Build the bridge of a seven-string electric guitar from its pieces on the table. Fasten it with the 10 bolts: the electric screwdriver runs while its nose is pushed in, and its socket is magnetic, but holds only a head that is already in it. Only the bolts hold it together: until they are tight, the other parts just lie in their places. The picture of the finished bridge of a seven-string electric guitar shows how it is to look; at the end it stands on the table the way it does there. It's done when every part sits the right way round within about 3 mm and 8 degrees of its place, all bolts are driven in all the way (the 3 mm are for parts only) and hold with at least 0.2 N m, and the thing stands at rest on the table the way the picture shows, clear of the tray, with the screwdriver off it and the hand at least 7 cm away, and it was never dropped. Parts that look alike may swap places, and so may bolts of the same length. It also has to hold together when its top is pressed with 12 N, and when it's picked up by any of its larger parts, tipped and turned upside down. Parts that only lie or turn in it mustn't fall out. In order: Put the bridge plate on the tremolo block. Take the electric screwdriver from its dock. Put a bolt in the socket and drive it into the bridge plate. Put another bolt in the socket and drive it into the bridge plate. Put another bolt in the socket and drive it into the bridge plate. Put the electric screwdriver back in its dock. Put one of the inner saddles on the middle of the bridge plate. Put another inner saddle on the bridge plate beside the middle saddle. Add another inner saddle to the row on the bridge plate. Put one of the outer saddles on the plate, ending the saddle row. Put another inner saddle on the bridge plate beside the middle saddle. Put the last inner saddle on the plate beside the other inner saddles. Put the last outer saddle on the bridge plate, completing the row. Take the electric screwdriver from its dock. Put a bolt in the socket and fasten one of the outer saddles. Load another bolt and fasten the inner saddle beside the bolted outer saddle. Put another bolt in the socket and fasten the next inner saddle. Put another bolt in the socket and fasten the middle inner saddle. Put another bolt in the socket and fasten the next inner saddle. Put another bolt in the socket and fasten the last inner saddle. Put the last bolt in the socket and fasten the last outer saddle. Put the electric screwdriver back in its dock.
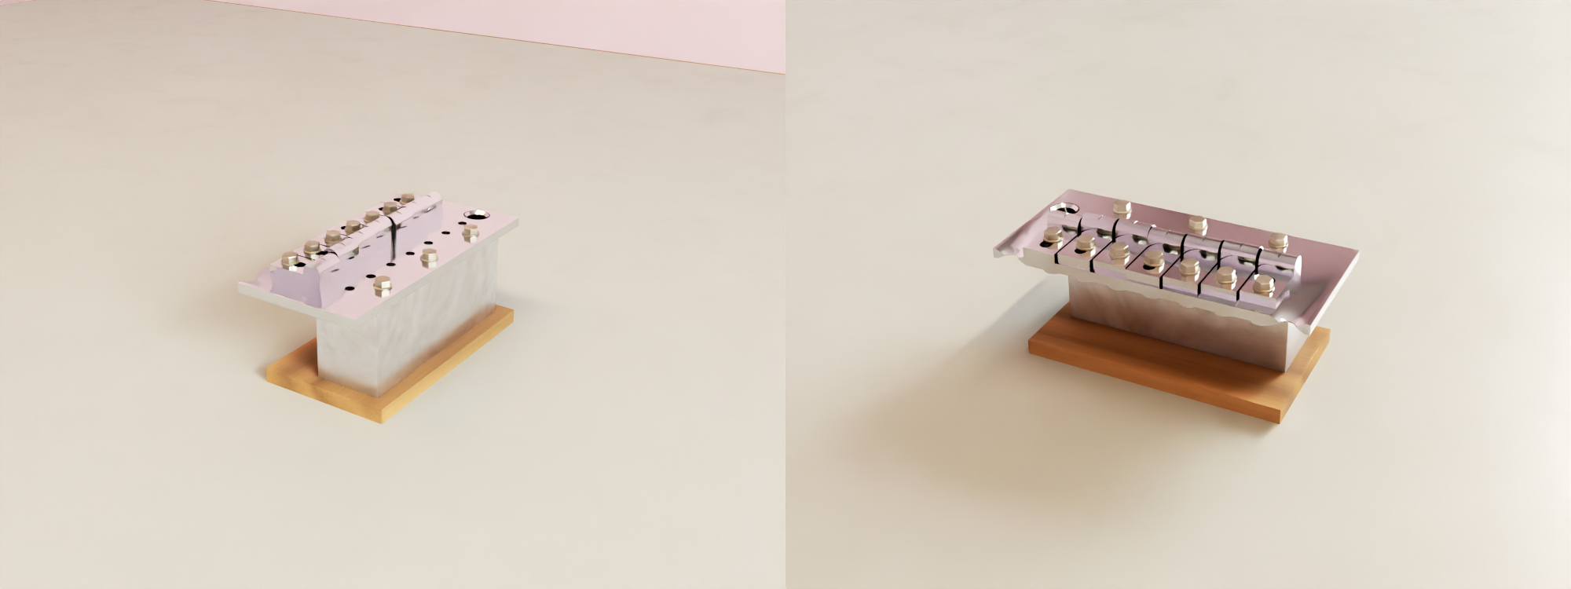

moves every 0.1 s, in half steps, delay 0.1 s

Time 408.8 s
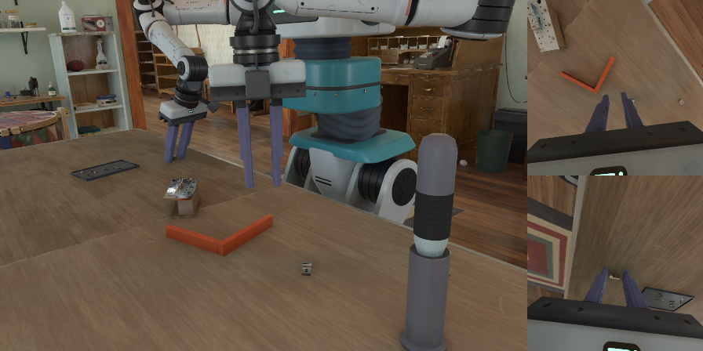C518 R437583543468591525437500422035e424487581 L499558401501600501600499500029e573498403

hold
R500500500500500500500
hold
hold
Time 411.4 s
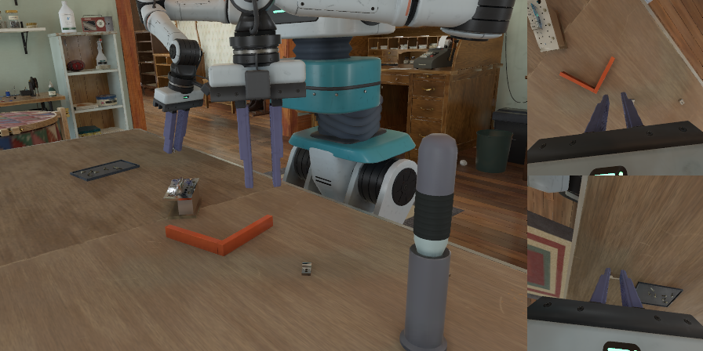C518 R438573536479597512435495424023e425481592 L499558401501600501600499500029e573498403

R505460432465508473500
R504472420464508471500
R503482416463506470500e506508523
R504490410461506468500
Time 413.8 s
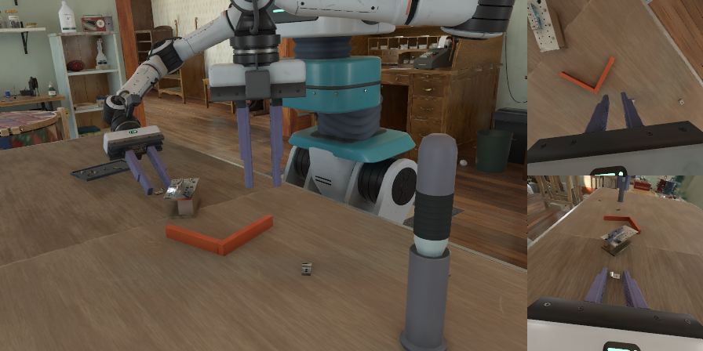C518 R442583476549555432419501442035e430517587 L499558401501600501600499500029e573498403

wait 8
R500500500 L498500504500500500504
R499496503 L491502511500498500500
R496486508503500501500 L481502522500496500500
R492476513506500506500 L473502535500492500500
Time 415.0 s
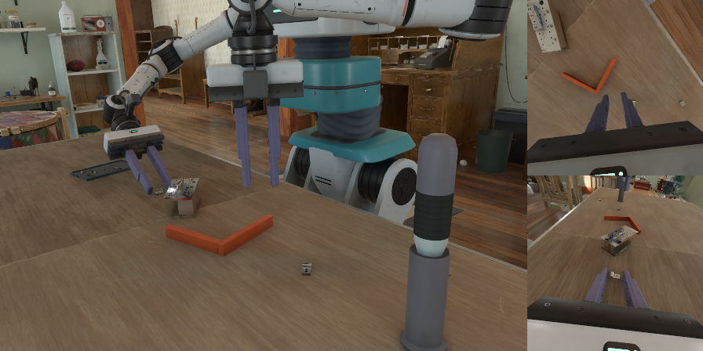C518 R442582477548556433418501442035e430516588 L497558404501600501600499501029e571498403

R489466522511500509500e484450516 L464502546500488500503
R484456533518500512500 L455504559500486500500
R479448541525500515500 L446504570500484500500
R474442547531500520500 L443504580500484500500
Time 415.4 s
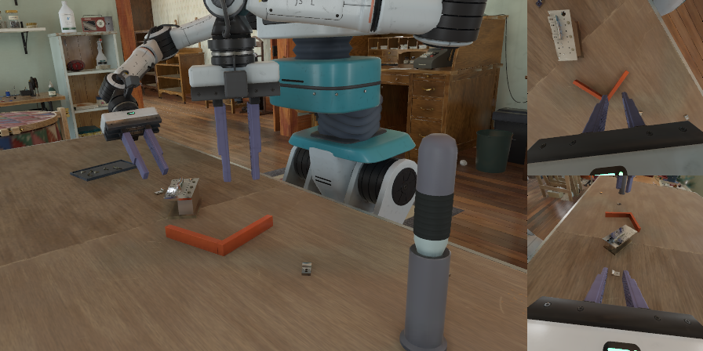C518 R439574482544566439418501442035e427507591 L489558414501600501599499510033e564500404

R468444553536498524500 L440506582500482500500
R463454556537498526500 L435508583501482502500e424508523
R461464560538500527500 L433508579501482502503
R458472567540500526500 L435502578501482502500
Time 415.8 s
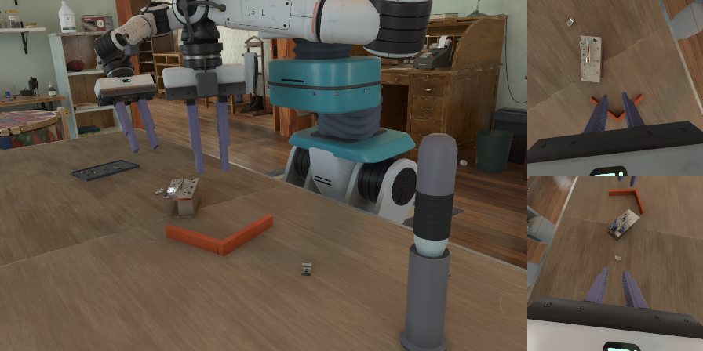C518 R432563494529586459418500443035e425490594 L475560432501600501597499523032e547503408

R456480571540500526500 L437502579500482500500
R456486571537498526500 L437506579498482501500
R459490564535498522500e501462487 L440510579499482503500
R467494554530500519500 L442514578501482502500
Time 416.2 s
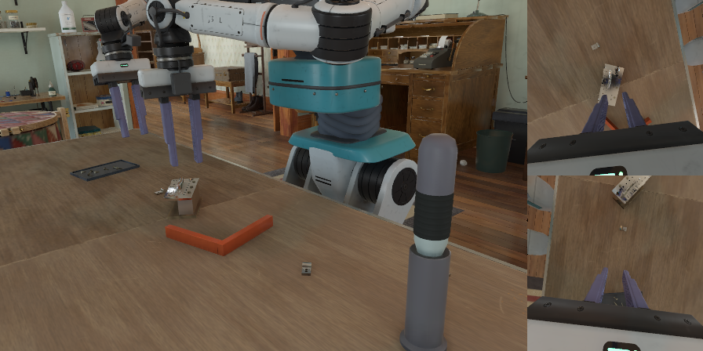C518 R421558511509599487418500443035e426478592 L459561452501600501592499539035e526505420

R473498542523500516500 L444524571501482502500
R483500528515500512500 L447538568501482502500e448512552
R491500516509500506500 L454546560499484503500
L465550548499486503500
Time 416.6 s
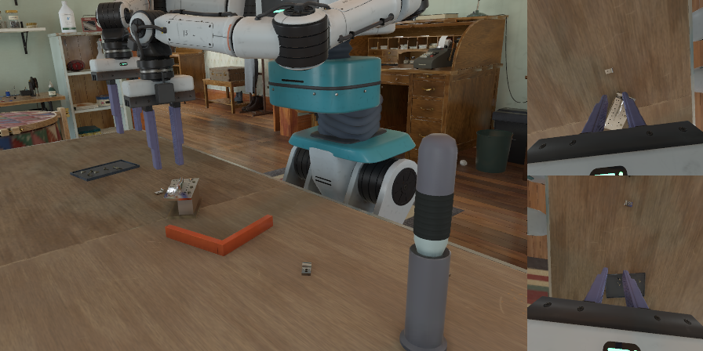C518 R417558518500600499418500443035e426476591 L448569467501600501586499551035e514507432

L474550537501488502500
R500500500 L480544528500492500500
L486534519498494501500
L493522512
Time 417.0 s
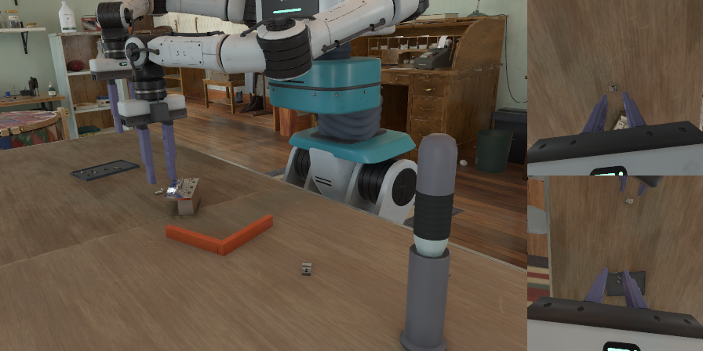C518 R417557518500600500418500443035e426476590 L444578474501600501582499557035e510512439

L496510505
L498504501501500502500
hold
hold
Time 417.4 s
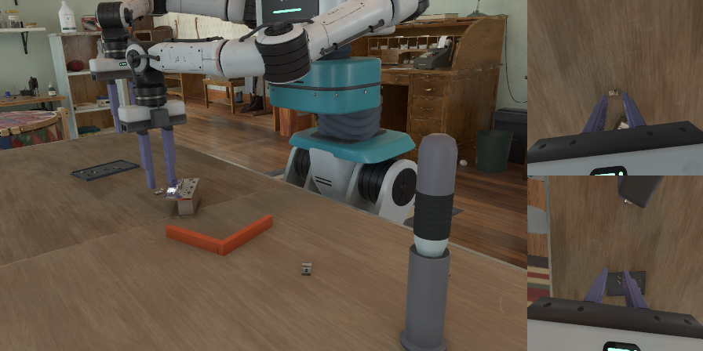C518 R417557518500600500418500443035e426476591 L443580474500600501582499557035e510512440

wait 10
L500502500
L500508500
L499514498
L497520499
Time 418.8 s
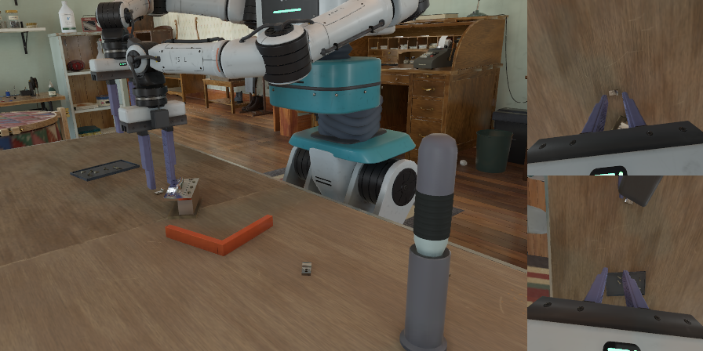C518 R417557518500600500418500443035e426476591 L443581474500600501582499557035e510513440

L498522501
L500518500
L500510500
hold
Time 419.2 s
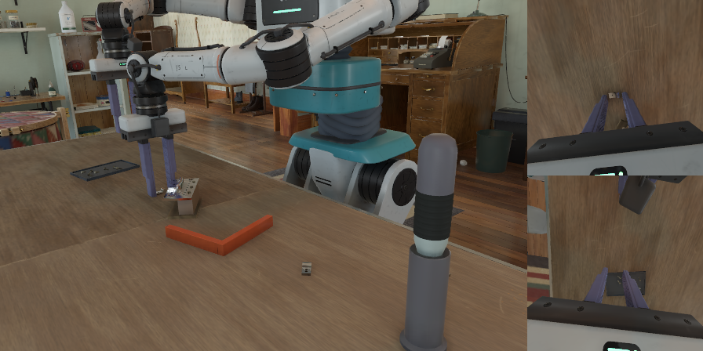C518 R417557518500600500418500443035e426476591 L443585474500600501582499557035e510515441

L500502500500500500465
hold
hold
hold
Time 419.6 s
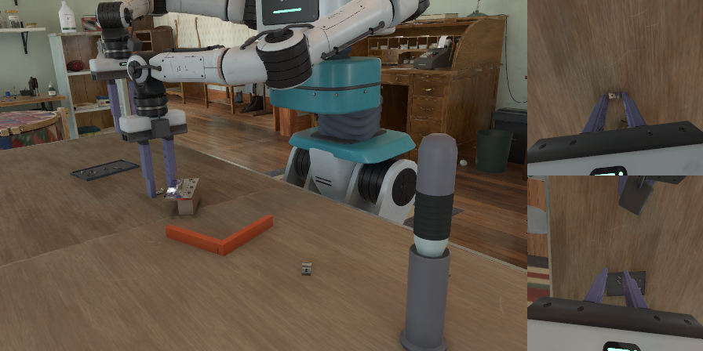C518 R417557518500600500418500443035e426476591 L443585474500600501582499557023e510515441

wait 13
L500498500
L499494498
L501484494500504500500
L505472489500510500500
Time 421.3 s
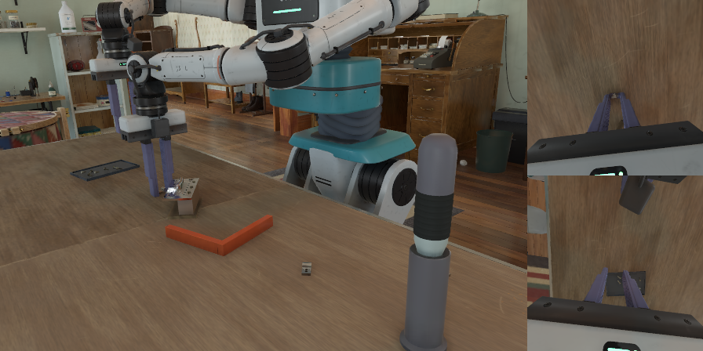C518 R417557518500600500418500443035e426476591 L443584474500600501582499557023e510514440

L507460481500514500500e504474478
L509450474500520500500
L513444462500528500500
L520446450501534497500
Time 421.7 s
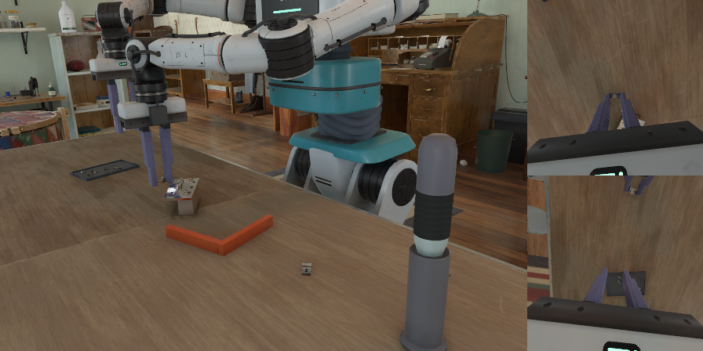C518 R417557518500600500418500443035e426476591 L445575469500600501589500545023e512509434

L526454439501538497500
L531468435500540500500
L531484435500536500500
L528502438499530498500
